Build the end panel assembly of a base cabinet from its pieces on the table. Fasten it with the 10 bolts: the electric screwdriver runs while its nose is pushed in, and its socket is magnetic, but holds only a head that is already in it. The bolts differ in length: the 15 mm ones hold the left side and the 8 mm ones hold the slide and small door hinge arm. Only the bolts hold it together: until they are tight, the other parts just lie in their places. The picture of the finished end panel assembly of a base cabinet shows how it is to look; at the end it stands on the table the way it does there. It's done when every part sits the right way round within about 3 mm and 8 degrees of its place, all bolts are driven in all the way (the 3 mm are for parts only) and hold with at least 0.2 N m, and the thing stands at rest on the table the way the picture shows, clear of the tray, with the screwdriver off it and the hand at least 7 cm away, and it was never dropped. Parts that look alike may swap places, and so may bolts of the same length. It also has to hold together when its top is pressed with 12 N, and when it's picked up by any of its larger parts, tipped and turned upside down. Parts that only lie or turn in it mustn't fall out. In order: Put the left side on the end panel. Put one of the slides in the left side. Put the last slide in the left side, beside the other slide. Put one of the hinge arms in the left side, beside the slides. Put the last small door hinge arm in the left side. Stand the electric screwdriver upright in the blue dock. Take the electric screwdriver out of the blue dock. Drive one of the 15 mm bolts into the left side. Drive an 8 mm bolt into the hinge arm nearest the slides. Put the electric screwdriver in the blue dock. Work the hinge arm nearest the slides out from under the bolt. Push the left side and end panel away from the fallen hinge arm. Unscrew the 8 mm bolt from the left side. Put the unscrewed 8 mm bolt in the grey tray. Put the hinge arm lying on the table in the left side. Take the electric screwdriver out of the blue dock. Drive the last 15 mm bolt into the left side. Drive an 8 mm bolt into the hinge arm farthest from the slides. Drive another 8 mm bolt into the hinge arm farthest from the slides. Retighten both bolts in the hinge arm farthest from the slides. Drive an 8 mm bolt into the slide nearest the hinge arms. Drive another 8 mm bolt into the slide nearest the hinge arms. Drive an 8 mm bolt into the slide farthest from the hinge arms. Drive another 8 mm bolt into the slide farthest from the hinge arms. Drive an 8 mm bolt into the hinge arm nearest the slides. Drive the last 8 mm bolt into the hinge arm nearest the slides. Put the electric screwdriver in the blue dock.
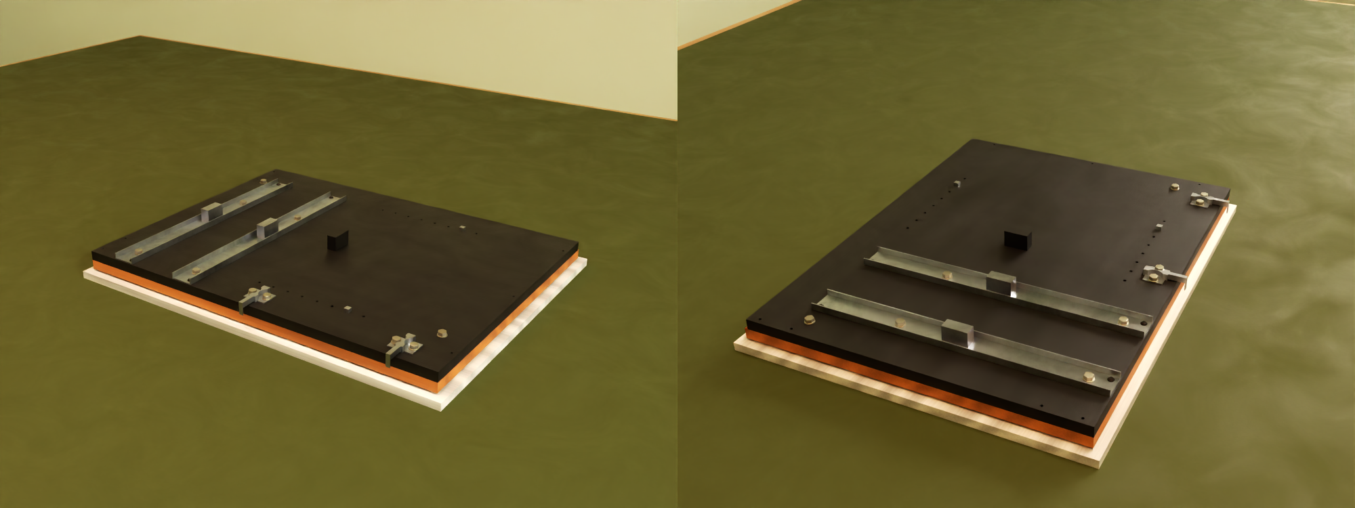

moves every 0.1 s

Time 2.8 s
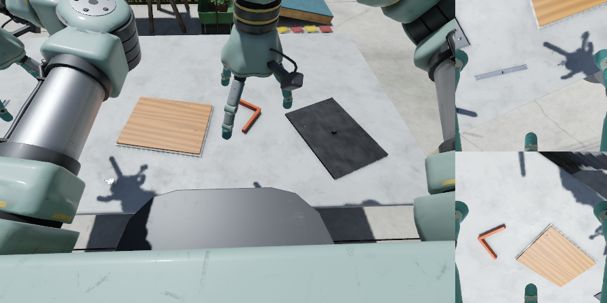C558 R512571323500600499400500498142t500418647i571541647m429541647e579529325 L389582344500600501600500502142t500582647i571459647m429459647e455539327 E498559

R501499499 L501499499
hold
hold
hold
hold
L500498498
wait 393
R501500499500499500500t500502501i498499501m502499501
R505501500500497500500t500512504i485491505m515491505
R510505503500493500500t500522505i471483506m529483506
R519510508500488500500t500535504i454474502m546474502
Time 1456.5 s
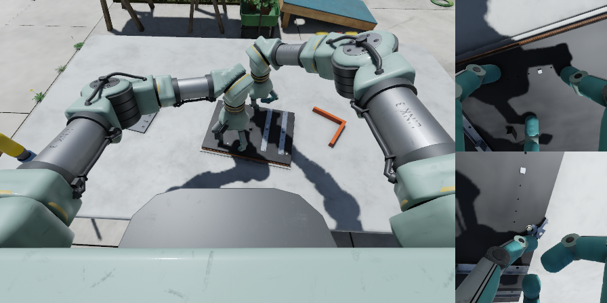C559 R530641386508599514551484585010t500500647i517510608m483510609e562554325 L506641348501600499400501501077t500545647i541477647m459477647e442573321 E500559

Rt500499500 Li498498501
Lm502499501
Rt500499499 Lt500503501
hold
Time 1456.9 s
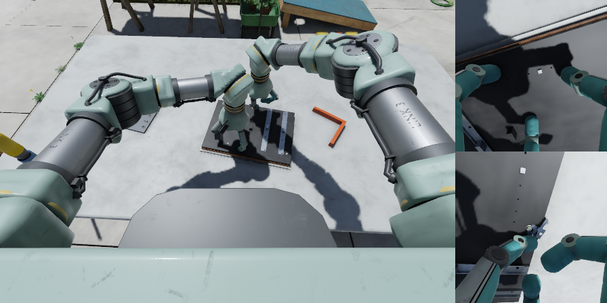C559 R530641386508599514551484585010t500500647i517510608m483510609e562554325 L506641348501600500400501501077t500545646i541477646m459477646e441573320 E500559

Li497497501
Lm503499500
hold
Rt500501501 Lt500504501
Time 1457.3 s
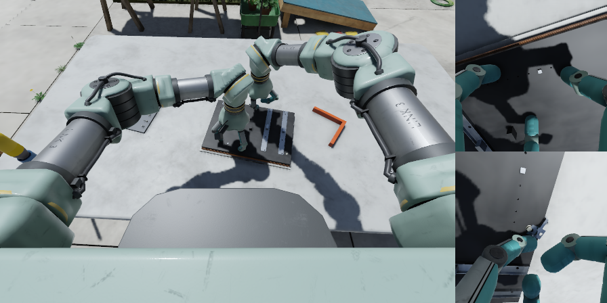C559 R530641386508599514551484585010t500499646i517510608m483510609e562554325 L506641348501600500400501501077t500545647i541477647m459477647e441573320 E500559

Li496497500
hold
hold
Lm504499500
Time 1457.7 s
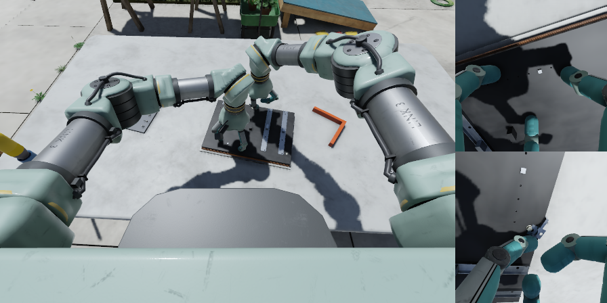C559 R530641386508599514551484585010t500500647i517510608m483510609e562554325 L506641348501600500400501501076t500545647i540477647m460477646e442573321 E500559

Li496497501
Lt500505501
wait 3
Lt500505500
Rt500500499
hold
Li496498501
hold
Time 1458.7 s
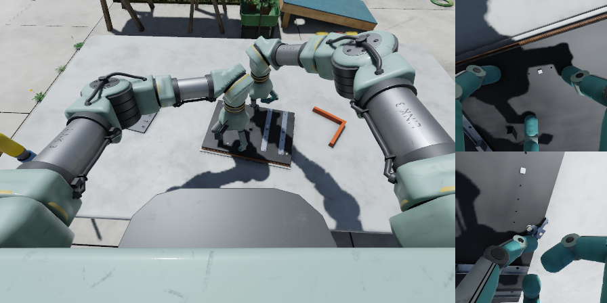C559 R530641386508599514551484585010t500500646i517510608m483510609e562554325 L507641347501600499400501501076t500546646i540477647m460477646e442573320 E500559

Lm504499501
hold
hold
Rt500500501 Li495498500
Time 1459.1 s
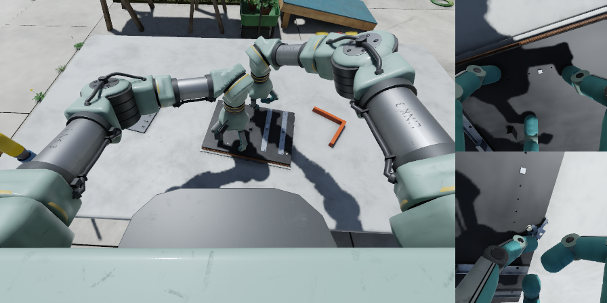C559 R530641386508599514551484585010t500500646i517510608m483510609e562554325 L507641348502600500400502501077t500547646i540477647m460477647e441573320 E500559

Lt500503501
hold
hold
Lm503499500
hold
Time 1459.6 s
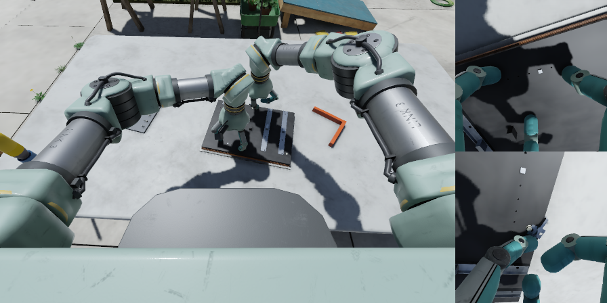C559 R530641386508599514551484585010t500500647i517510608m483510609e562554325 L507641348501600500400501501076t500547647i539477646m460477647e441573321 E500559

Rt500499500
Lt500502501
hold
Li497498501
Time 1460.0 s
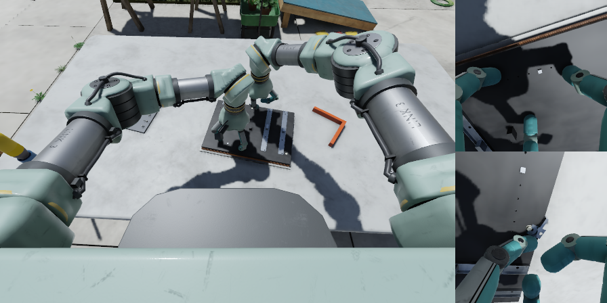C559 R530641386508599514551484585010t500500647i517510608m483510609e562554325 L506641348501600500400501501076t500547647i538476646m461476647e442573321 E500559

Lt500501500m502500500
Li498500500
Li499500500
Lt500500501i499500501m501500501
Lt500500501
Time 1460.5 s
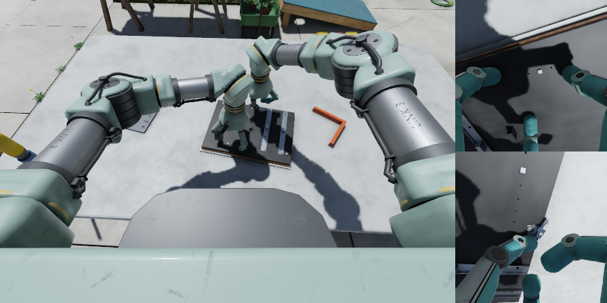C559 R530641386508599514550484585010t500500647i517510608m483510609e562554325 L506641348501600500400501501076t500547647i538476646m461476646e442573320 E500559

Li500500501
Lt500499500i500501501
hold
Lm500501500
Li501501501
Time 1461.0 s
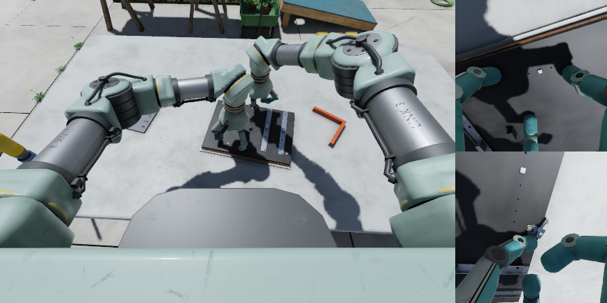C559 R530641386508599514551484585010t500500647i517510608m483510609e562554325 L507641348501600500400501501076t500547647i538476646m461477647e441573320 E500559

Lt500498500
hold
Li502502501
Lt500497500
Rt500501500 Lm499501501
hold
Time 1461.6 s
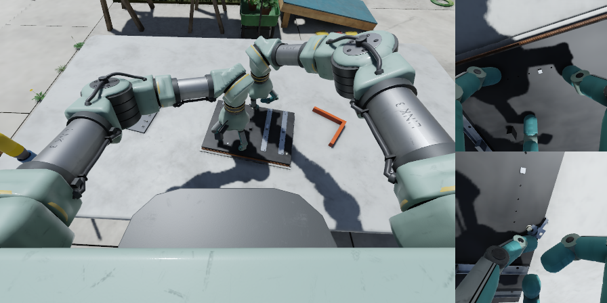C559 R530641386508599514550484585010t500500647i517510608m483510609e562554325 L507641348501600500400501501076t500547647i539476646m461477646e442573320 E500559

Li503502501
Lt500496500
hold
Lm498501500
Li504503501m498502500
Rt500500499 Lt500495500
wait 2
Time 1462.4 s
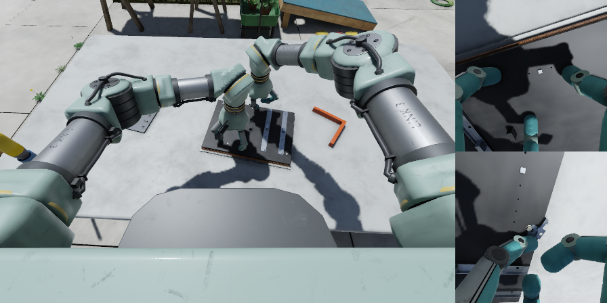C559 R530641386508599514551484585010t500500646i517510608m483510609e562554325 L506641348501600499400501500076t500547647i539476646m461477646e442573320 E500559

Li505503501m498502501
Lt500495500
Li505504501
Lt500494500m497501501
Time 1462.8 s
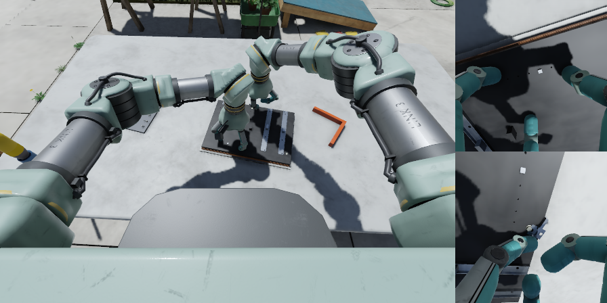C559 R530641386508599514551484585010t500500646i517510608m483510609e562554325 L507641348501600500400501500076t500547647i539476646m461477647e442573320 E500559

Rt500500501 Li505504501
hold
Li505503501
hold
Rt500499500
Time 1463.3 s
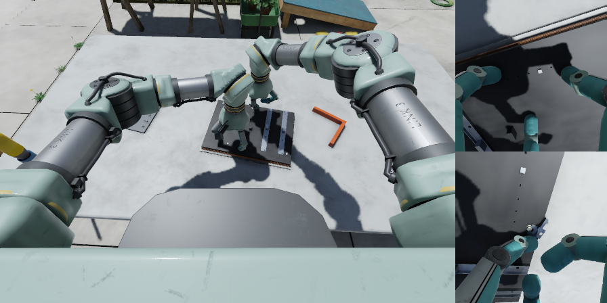C559 R530641386508599514551484585010t500501647i517510608m483510609e562554325 L506641348501600500400501501075t500546647i539477647m461477647e442573321 E500559

Li506504501
hold
Lm496501500
hold
Li505503501
Lt500495499
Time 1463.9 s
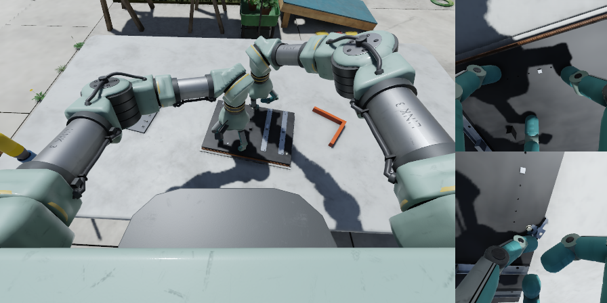C559 R530641386508599514551484585010t500500646i517510608m483510609e562554325 L506641348501600499400501500076t500546647i540477647m459478646e442573320 E500559

hold
hold
Li505502501
Lt500499501m498499501
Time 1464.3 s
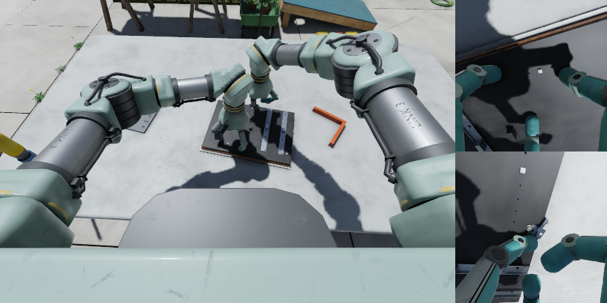C559 R530641386508599514551484585010t500500646i517510608m483510609e562554325 L507641348502600499400502500074t500543646i540478646m459478646e441573320 E500559

Li504502501
Lt500500501
Li504501501
hold
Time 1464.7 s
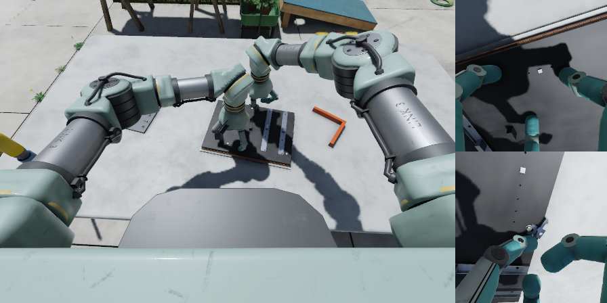C559 R530641386508599514551484585010t500500647i517510608m483510609e562554325 L506641348501600500400501500074t500543646i540478647m459478647e441573320 E500559

Lt500501501
Lt500502501m499498501
hold
Lt500503501
hold
Rt500499501 Lt500504500i503500501
Lt500505500m499497500
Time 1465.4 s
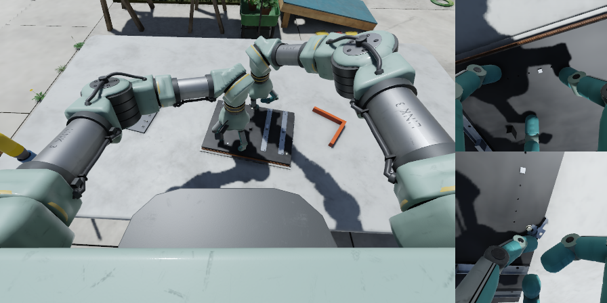C559 R530641386508599514551484585010t500500647i517510608m483510609e562554325 L507641348501600500400501500074t500543647i540478647m460478647e442573320 E500559

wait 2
Lt500505501i503499501
Lt500506501m500497501
hold
Li503498501m500496501
Lt500506501
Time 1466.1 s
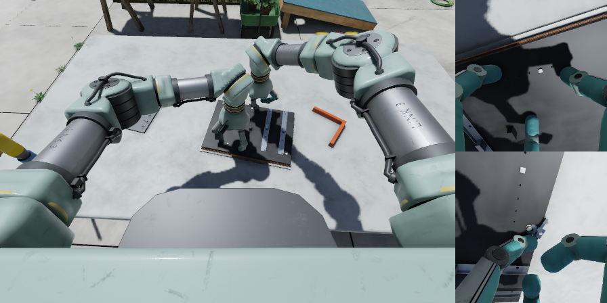C559 R530641386508599514551484585010t500500647i517510608m483510609e562554325 L507641348501600500400501500075t500545646i540478647m460478647e441573320 E500559

Lt500506501i502498501
Lt500507501
Li502498501
hold
Li502497501m501496500
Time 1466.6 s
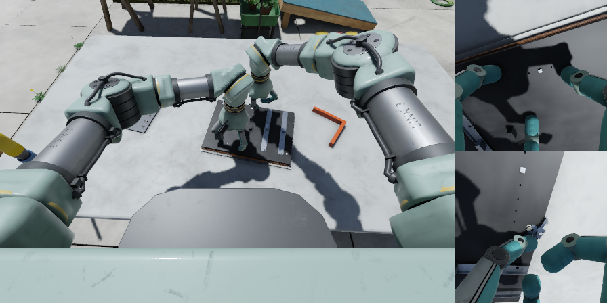C559 R530641386508599514551484585010t500500647i517510608m483510609e562554325 L507641348501600500400501500076t500546646i540478647m460477647e441573320 E500559

hold
hold
Rt500500499
Lt500507501
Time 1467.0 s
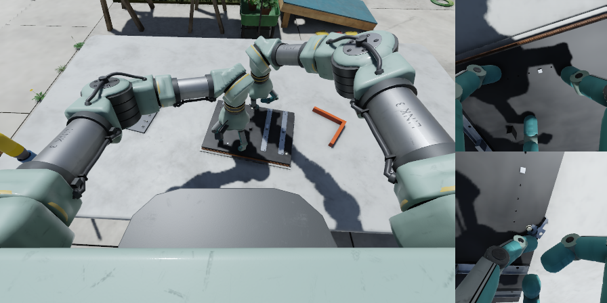C559 R530641386508599514551484585010t500500647i517510608m483510609e562554325 L506641348501600500400501501076t500546646i540478646m460476646e442573320 E500559

hold
Li501497501
Rt500500501 Li501496501
Lm501498501
hold
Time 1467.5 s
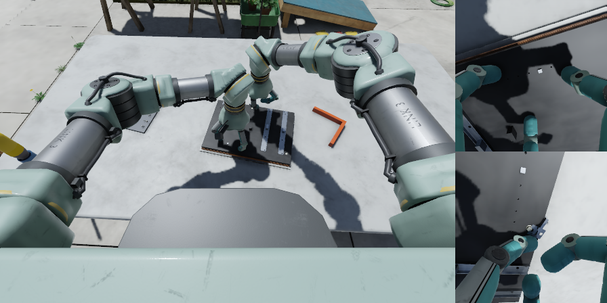C559 R530641386508599514550484585010t500500647i517510608m483510609e562554325 L506641348501600500400501501076t500546647i540478647m460476646e442573320 E500559

Lm501499501
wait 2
R499499499
R499498498 Lt500506501
R498497498 Li501495501
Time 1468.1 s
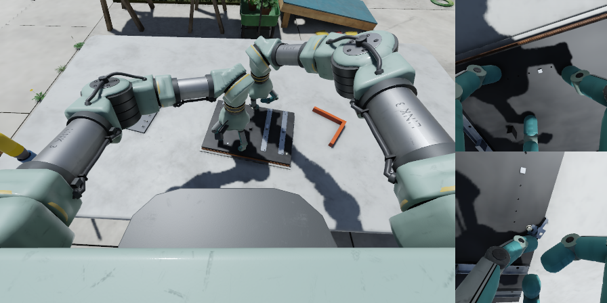C559 R530641386508599514551484585010t500500647i517510608m483510609e562554325 L507641348501600500400501501077t500547647i540478647m460476647e442573321 E500559

R497496498 Lm501500500
R498496498
L498509498t500505501
Lt500498500i496502500m504503500
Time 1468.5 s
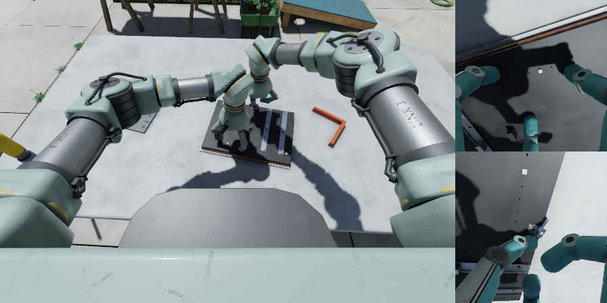C559 R529640386508599514551484585010t500500647i517510608m483510609e562553325 L506641348501600500400501501079t500550647i540476647m460476647e442573321 E500559

Lt500487498i485509497m515509497
Rt500500499 Lt500477495i473516492m526516492
Lt500472493i469519489m531518489
Lt500481496i484510495m514509495
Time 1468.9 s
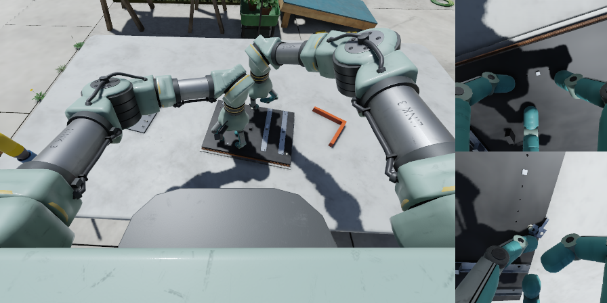C559 R529640385508599514551484585010t500500647i517510608m483510609e562553325 L506641347500600499400500501046t500538644i524485643m476486643e442573320 E500559

L500506498t500513504i520489506m480489506
R499498499 L500505498t500525507m473485509
L499507498t500529506i523487506
R498499499 Lt500524504i516490503m484491503
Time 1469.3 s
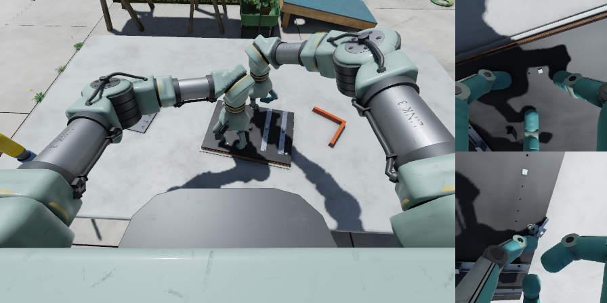C559 R529639385508599514551484585010t500500646i517510608m483510609e562553325 L507641348501600500400501501059t500539645i531482645m467481646e442573320 E500559

R495500498t500500501 Lt500521502i513492502m489493501
R493500498 L497511498t500518501i513493501m489494501
R492500497 L497510498t500512501
R493500497 Lt500509501i509495501m494496501
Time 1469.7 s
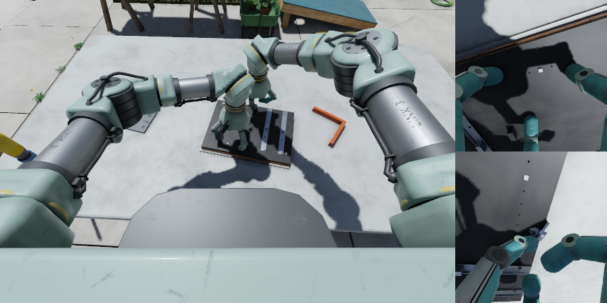C559 R527640385508599514551484585010t500500647i517510608m483510609e561553325 L507641348500600500400500501080t500553647i539478646m460477646e442573321 E500559

L497508497t500504500i509495501
R498499498 Lt500503500
Lt500501500
Lt500498501i505497502m496498501
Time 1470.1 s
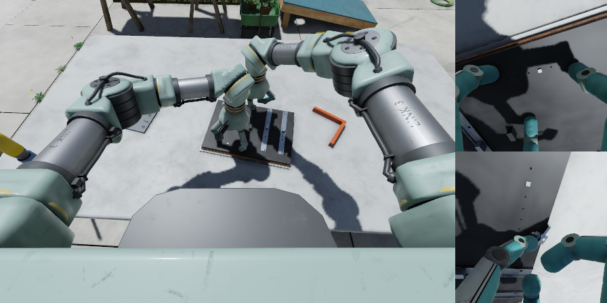C559 R526640385508599514550484585010t500500647i517510608m483510609e560553325 L506641348501600500400501501085t500554647i542475646m459475646e442573320 E500559

Lt500497501i504498502
L498509497t500496501m497500501
Lt500495500i503500502
Lt500493499i502500501m499501500
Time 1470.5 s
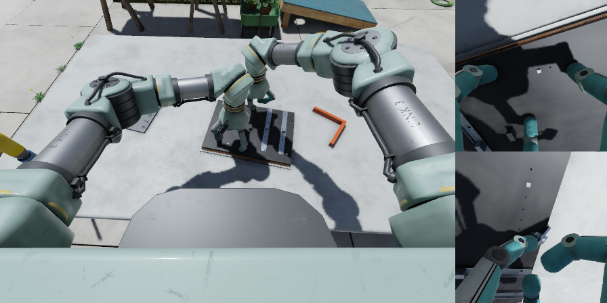C559 R526640385508599514550484585010t500500647i517510608m483510609e561553325 L506641348501600499400501501085t500553647i543474647m457474647e442573320 E500559

Lt500492499i502501501m500501500
Lt500492499i501502501m500502500
Lt500492500m501503501
Lt500493500i500502501m502503501
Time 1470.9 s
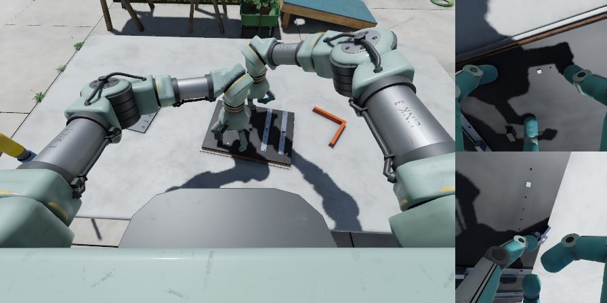C559 R526640385508599514551484585010t500500647i517510608m483510609e561553325 L506641348501600499400501501083t500549646i543474647m457475647e442573320 E500559

Lt500493500i499503501
Lt500493500m503504500
Lt500493500i498504501
Lm504504500
Lm504504500
Li497505500m505504500
L498509498i496505500
